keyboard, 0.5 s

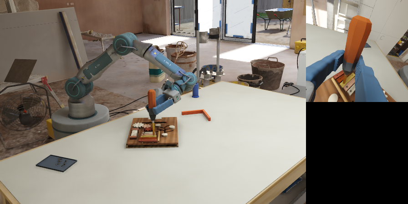R -42 545 1436, -78 33 -54, -57 0 82, 33. Base. Camera 713, -2 34 94, 100 5 0

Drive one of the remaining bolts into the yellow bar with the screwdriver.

> s3 x14
